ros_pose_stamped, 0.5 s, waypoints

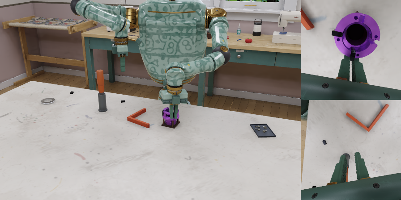R 435 -200 241, 1 1 -100, 95 32 1, 18. L 572 63 67, 0 -2 -100, -33 95 -2, 6. Base. Camera 1846 183 705, -90 -16 -40, -17 99 -1
right_pose: {position: {x: 0.4353, y: -0.1996, z: 0.2405}, orientation: {x: 0.582, y: 0.813, z: 0.005, w: 0.001}}
right_gripper: {position: 0.0185}
left_pose: {position: {x: 0.5722, y: 0.0628, z: 0.0670}, orientation: {x: -0.165, y: 0.986, z: -0.011, w: 0.000}}
left_gripper: {position: 0.0064}
base: {forward: 0.0000, left: 0.0000, turn_left: 0.000}

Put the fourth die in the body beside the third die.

right_pose: {position: {x: 0.4351, y: -0.1992, z: 0.2408}, orientation: {x: 0.581, y: 0.814, z: 0.004, w: 0.001}}
left_pose: {position: {x: 0.5718, y: 0.0621, z: 0.0624}, orientation: {x: -0.166, y: 0.986, z: -0.011, w: 0.001}}
left_gripper: {position: 0.0184}
base: {forward: 0.0003, left: 0.0000, turn_left: 0.000}
